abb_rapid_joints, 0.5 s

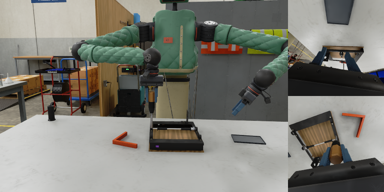R joints 73 39 -83 104 -104 89 -115, 749 -116 213, -2 0 -100, 0 -100 0, 30. L joints 66 62 -85 102 110 -63 104, 702 300 153, -15 -55 -82, 96 -26 1, 60. Torso joints 785. Camera 1870 -37 475, -97 -10 -21, -10 99 0
T_ROB_R: MoveAbsJ [72.7,39.0,-83.4,104.4,-103.8,89.2,-115.3], vmax, fine, tool0;
T_ROB_R: g_MoveTo 30.4;
T_ROB_L: MoveAbsJ [66.0,62.0,-85.1,101.7,110.0,-63.5,103.5], vmax, fine, tool0;
T_ROB_L: g_MoveTo 59.6;
Set_torso [784.7];

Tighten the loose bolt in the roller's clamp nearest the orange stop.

T_ROB_R: MoveAbsJ [72.5,38.7,-83.5,103.8,-103.7,89.2,-115.5], vmax, fine, tool0;
T_ROB_R: g_MoveTo 20.7;
